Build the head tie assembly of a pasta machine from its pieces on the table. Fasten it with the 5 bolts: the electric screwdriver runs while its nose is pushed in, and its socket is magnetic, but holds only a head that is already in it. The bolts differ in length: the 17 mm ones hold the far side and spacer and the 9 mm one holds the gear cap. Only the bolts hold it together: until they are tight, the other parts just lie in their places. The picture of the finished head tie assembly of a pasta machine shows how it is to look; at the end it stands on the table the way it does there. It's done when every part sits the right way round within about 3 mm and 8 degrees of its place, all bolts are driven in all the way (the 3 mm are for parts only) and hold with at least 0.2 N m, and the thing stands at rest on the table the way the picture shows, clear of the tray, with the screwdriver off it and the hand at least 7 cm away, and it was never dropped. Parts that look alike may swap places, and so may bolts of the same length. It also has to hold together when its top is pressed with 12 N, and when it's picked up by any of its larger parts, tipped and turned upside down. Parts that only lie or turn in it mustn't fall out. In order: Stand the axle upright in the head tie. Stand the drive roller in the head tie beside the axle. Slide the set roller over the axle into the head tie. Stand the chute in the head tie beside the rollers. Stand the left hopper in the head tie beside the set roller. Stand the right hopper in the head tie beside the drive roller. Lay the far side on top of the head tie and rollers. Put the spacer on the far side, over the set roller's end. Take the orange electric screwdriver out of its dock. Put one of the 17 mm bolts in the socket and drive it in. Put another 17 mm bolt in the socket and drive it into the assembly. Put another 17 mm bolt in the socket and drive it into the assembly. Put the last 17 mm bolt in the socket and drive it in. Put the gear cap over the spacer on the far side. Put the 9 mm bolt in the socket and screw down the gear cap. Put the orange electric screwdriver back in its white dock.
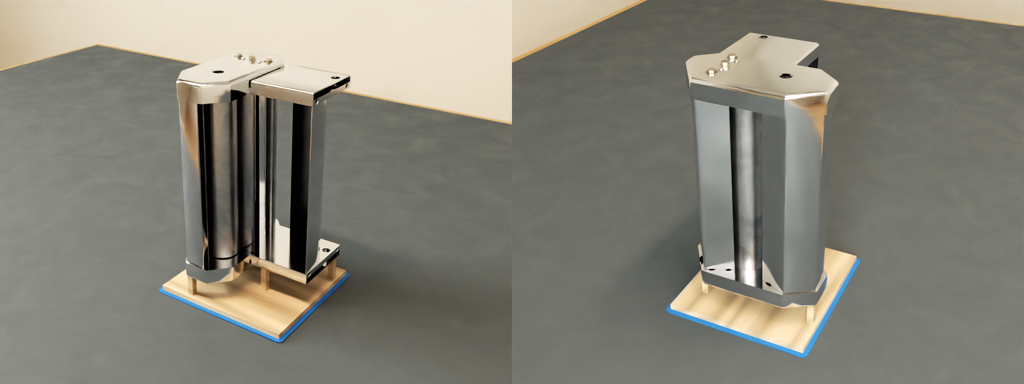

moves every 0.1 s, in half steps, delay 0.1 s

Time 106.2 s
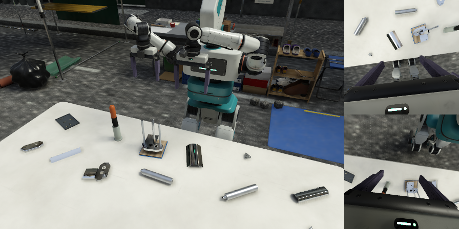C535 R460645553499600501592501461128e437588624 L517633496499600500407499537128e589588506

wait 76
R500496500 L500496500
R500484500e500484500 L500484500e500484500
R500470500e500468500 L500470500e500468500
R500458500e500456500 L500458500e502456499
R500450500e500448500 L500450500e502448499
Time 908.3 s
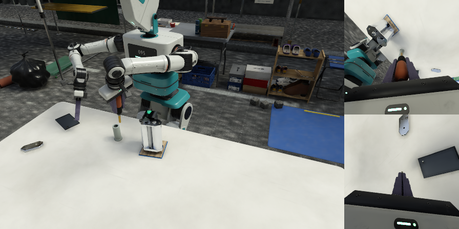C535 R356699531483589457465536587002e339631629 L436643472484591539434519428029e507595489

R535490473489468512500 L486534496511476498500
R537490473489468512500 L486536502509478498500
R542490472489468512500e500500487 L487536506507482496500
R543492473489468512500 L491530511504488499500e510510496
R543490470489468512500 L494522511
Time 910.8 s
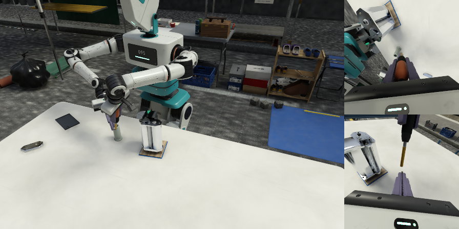C535 R421685491537560429411501455002e347628594 L432655474477587544451529418029e507601487

hold
R500500500
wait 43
L497500503
L492500509
L491502513
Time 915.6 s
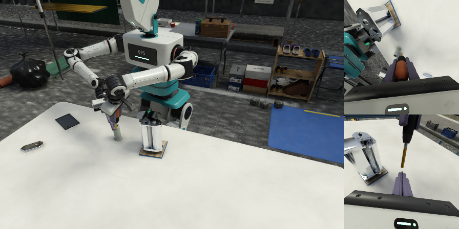C535 R421685491538560429411502454002e347627593 L431655474477587544451529418029e507601487

L492500512
L495500510
R500498500 L498502504
L498502501
L498502501
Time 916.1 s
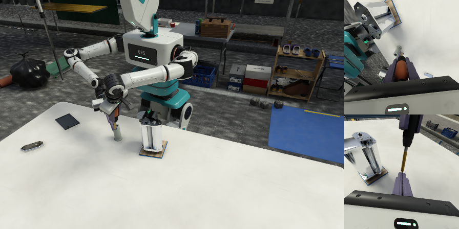C535 R421685491538560429411502454002e347627593 L430656476477587544451528418029e507601487

L498502501
L500502503500502503500
L500502503497512508500
L500500503493528514500
L500500503492536518500
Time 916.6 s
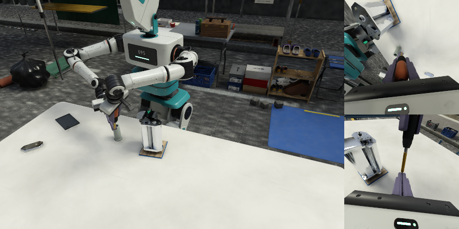C535 R421685491538560429411502454002e347627593 L429657477477587544447526419029e508602487

L501502504490538519500
L501500504491540521500
L500500503491540521500
L500500503490538519500
L500502503493538519500
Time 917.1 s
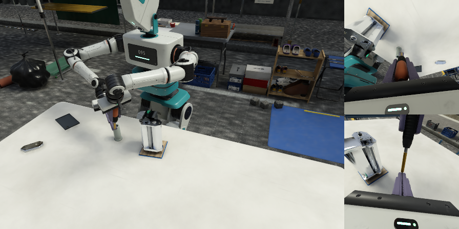C535 R421685491538560430411502454002e347627593 L429657477477587544418506443029e508604486

L501502502493540519500
L500502503490540519500
L500500503490540519500
L501500502491540521500
L503498500491538521500
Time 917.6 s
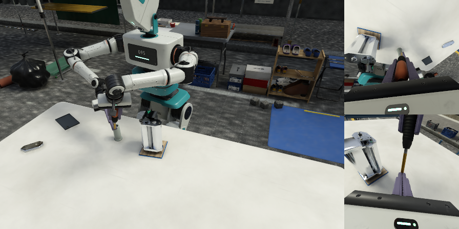C535 R421685491538560429411502454001e347627593 L429657476477587544404485478029e508606486

L503498500492538518500e500500500
L501498502492538518500
L501500502493534517500
L501500502497520508500
R500500500 L501498502502496496500
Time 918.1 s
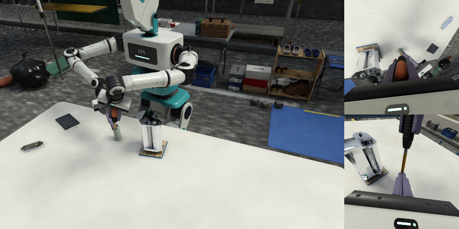C535 R421685491538560429411502454001e347627593 L429657476476586545407467515029e508607485

L500498503505484490500
L501498502505486490500
L500498500503490495500
hold
hold
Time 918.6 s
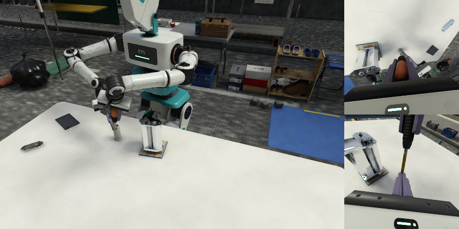C535 R421685491538560429411502454001e347627593 L429657476477587544404471506029e508607486

hold
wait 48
R500500500500500500515
R500500500500500500510
hold
hold
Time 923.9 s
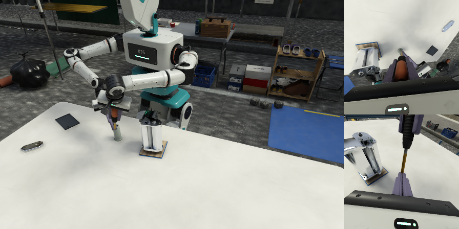C535 R421685491538560429411502454002e347627593 L429657476477586544404471506029e508607486

R498498501 L502494499
R493488514 L509478495497500497500
R485478526 L518458490493502495500
R484476527 L532440491488502495500
R490482522 L546428495483502493500
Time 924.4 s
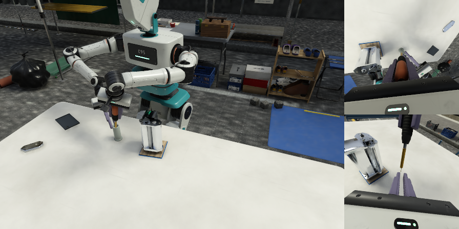C535 R419682493538560429411502454012e346625596 L431652475479588543404473507029e508604486

R495490512 L552426502481502493500
R498496504 L550430512482504492500
L554438519481504490500
L559444523478504490500
L565450529477504488500e551456519
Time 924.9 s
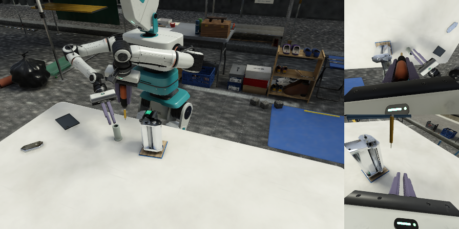C535 R417680496538560429411502454012e344623599 L444634477487596526402483514029e519593488

L564458532475504487500e550448528
L552486526477502488500
L538516520478502490500
L521530509486502493500
L505528503496502495500
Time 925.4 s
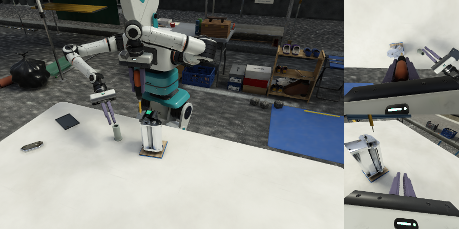C535 R418680497538560429411502454012e344623599 L459627484497600502402497519029e532584493

L498516501
hold
L500498500
hold
hold
hold
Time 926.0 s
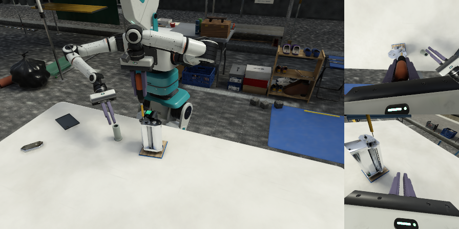C535 R418680496538560429411502454012e344623599 L460631484499600501402499520029e532585493

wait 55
L500500500
L500504497500498500500
L500506497e504498502
L502508499
L500506500
L502504499
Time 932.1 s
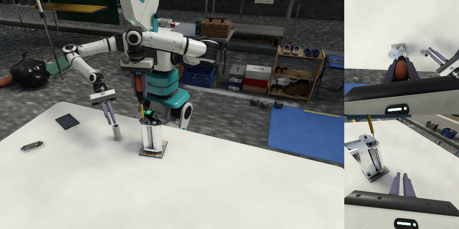C535 R418680496538560429411502454012e344623599 L460633484499600501402499519029e533585493

L502504499
L502504499
L500502497
hold
L500500500
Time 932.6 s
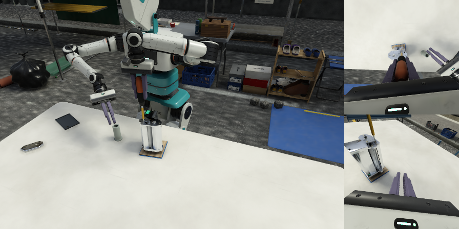C535 R418680496538560429411502454012e344623599 L461635483499600501402499519029e533586493

hold
L498502501
hold
hold
L500502500
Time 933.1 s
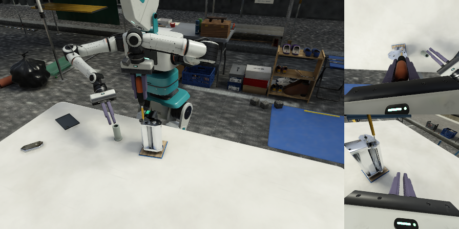C535 R418680497538560429411502454012e344623599 L460635483499600500402499519029e533586493

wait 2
L500498500
L500496500
L500494500
L500494503
hold
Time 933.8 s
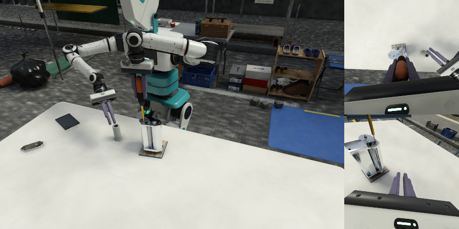C535 R418680496538560429411502454012e344623599 L460634483499600501402499519029e533586493

L500500500
L500502500
L500502500
L500502500
hold
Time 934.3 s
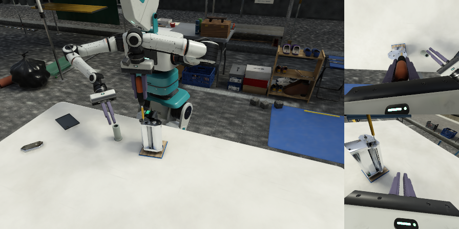C535 R418680496538560429411502454012e344623599 L460635484499600501402499519029e533586493

hold
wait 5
L500498500
L501494502
L500492500
L497494500
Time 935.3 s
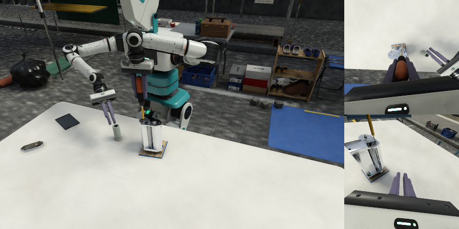C535 R418680496538560429411502454012e344623599 L461634484499600501402499519029e533586493

hold
L498500501
L500502500
L502502499
L502502499
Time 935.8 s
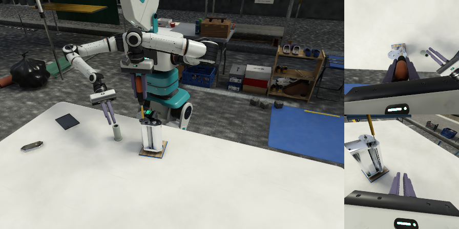C535 R418680496538560429411502454012e344623599 L460634484499600501402499519029e533586493

L499502498
hold
hold
hold
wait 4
L503496500498502501500
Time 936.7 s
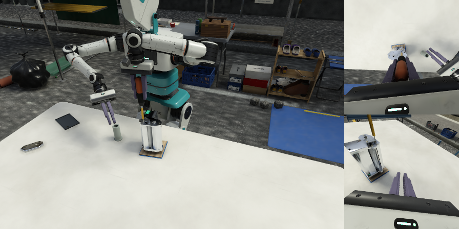C535 R418680496538560429411502454012e344623599 L460635483499600501402499519029e533587492

hold
L500498500500500500500
hold
L500502500
L501502502
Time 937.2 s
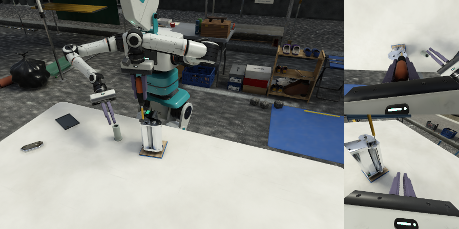C535 R418680496538560429411502454012e344623599 L460635483499600500402499520029e533587493

L501502502
L500502500
hold
hold
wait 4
L500500503
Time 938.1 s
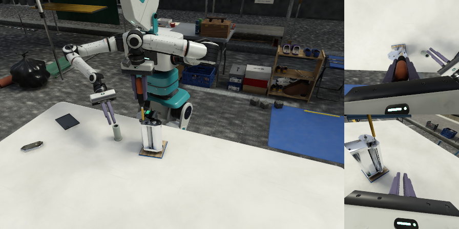C535 R418680496538560429411502454012e344623599 L460636483499600500402499520029e533587492

L500504503
L500504503
L498502501
L500500500
L500500500
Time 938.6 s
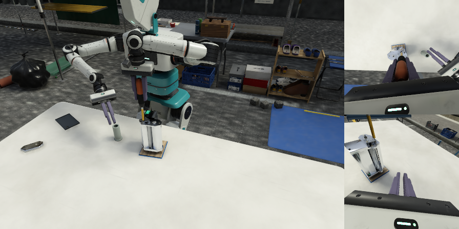C535 R418680496538560429411502454012e344623599 L460637484499600500402499520029e533587492

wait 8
L500500500
hold
hold
hold
hold
hold
hold
hold
L500504500
L500508500
hold
L500508500
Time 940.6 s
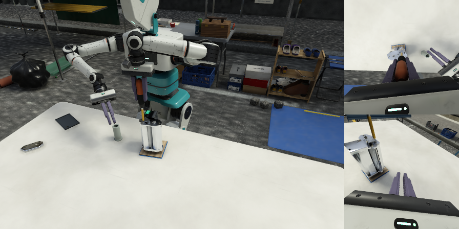C535 R418680497538560429411502454012e344623599 L460637484499600500402499520029e534588492

hold
hold
hold
hold
L500508500
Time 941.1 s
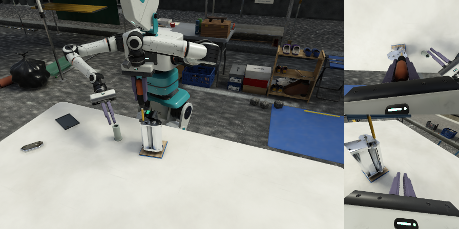C535 R418680497538560429411502454012e344623599 L460638484499600500402499520029e534588492

hold
hold
L500508497
hold
hold
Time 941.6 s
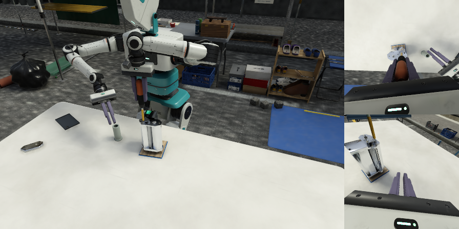C535 R418680497538560429411502454012e344623599 L460638484499600500402499520029e534588492

hold
L502508499
hold
hold
hold
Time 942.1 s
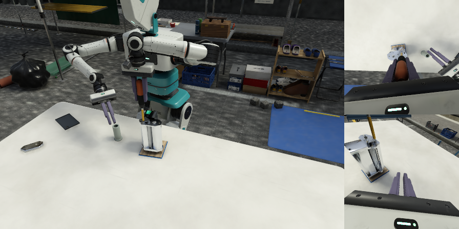C535 R418680497538560429411502454012e344623599 L460638484499600500402499520029e534588492

L499508498
hold
hold
hold
L499508498
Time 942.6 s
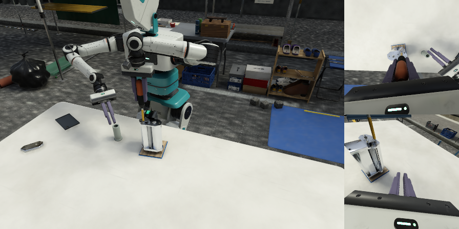C535 R418680497538560429411502454012e344623599 L460638484499600500402499520029e534588492

hold
hold
L499506498
hold
hold
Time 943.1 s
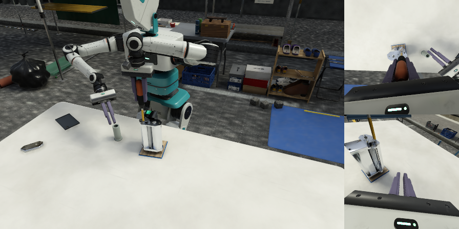C535 R418680497538560429411502454012e344623599 L460638484499600500402499520029e533588492

hold
hold
hold
hold
hold
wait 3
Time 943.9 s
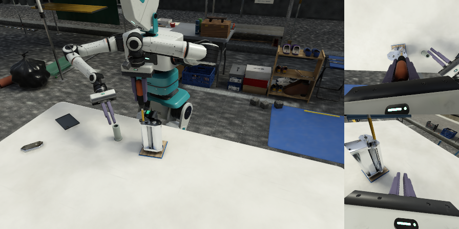C535 R418680497538560429411502454012e344623599 L460638484499600500402499520029e533588492

L499502498
L499496498
L499494498
hold
hold
hold
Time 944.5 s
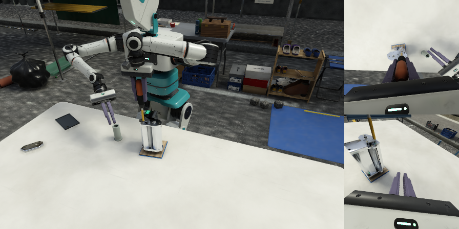C535 R418680496538560429411502454012e344623599 L460638484499600501402499520029e533588492

hold
hold
hold
hold
L500504500
L500512500e507500502
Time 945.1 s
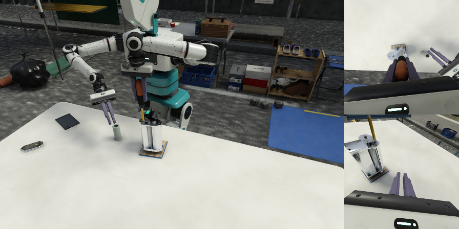C535 R418680496538560429411502454012e344623599 L460638484499600501402499520029e533588492

L500514500
hold
hold
hold
hold
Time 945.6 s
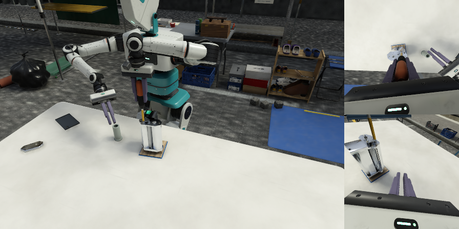C535 R418680497538560429411502454012e344623599 L460639484499600500402499519029e534588492

hold
L502510499
hold
L500510497
hold
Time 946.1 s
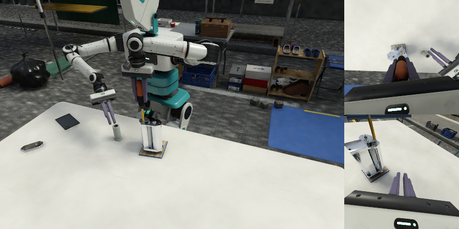C535 R418680497538560429411502454012e344623599 L460639484499600500402499519029e534588492

hold
hold
L500510500
hold
L502510499
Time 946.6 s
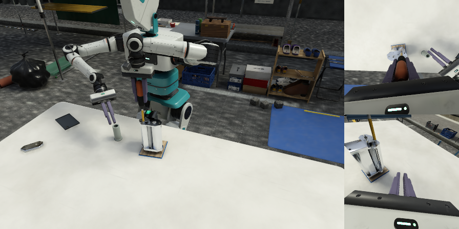C535 R418680497538560429411502454012e344623599 L460639484499600501402499519029e534588492

hold
hold
hold
hold
L499510498
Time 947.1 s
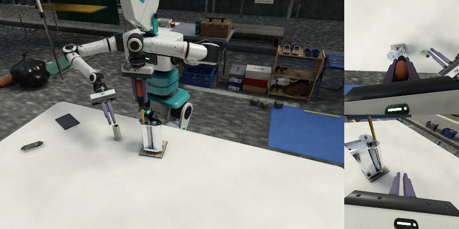C535 R418680497538560429411502454012e344623599 L460639484499600501402499519029e534588492

L499504498
L500494497
L500494497
hold
hold
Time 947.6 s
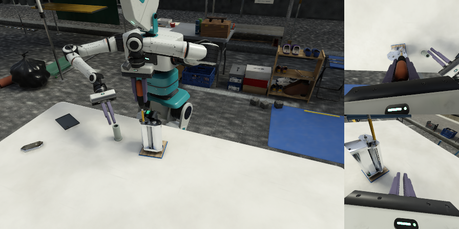C535 R418680496538560429411502454012e344623599 L460639483499600501402499520029e533588492

hold
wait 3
L500496500
L502490499
L503482497498500501500
L503476497
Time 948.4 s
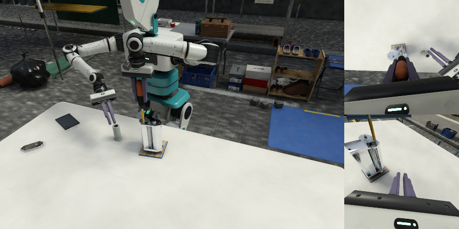C535 R418680496538560429411502454012e344623599 L460638483499600501402499520029e534588492

R500500500 L501476502
L500476503502500499500
L498476501
hold
hold
